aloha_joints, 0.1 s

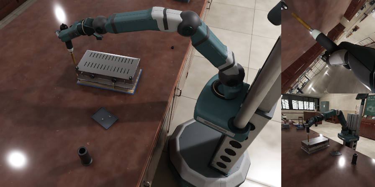R joints -23 37 65 2 -92, 822 287 305, 95 -25 -17, 22 96 -17, 0, tips 36 65 102, 20 35 71, 5 36 71. Torso joints 446. Base. Camera 13 847 944, 34 -53 -78, -84 -53 -1
[-0.402, 0.651, 1.138, 0.028, -1.605, 0.00, 0.036, 0.065, 0.102, 0.020, 0.035, 0.071, 0.005, 0.036, 0.071, 0.446, 0.000, 0.000, 0.000]

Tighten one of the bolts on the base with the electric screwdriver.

[-0.400, 0.655, 1.151, 0.019, -1.597, 0.00, 0.034, 0.075, 0.095, 0.021, 0.046, 0.054, 0.005, 0.045, 0.050, 0.446, 0.000, 0.000, 0.000]
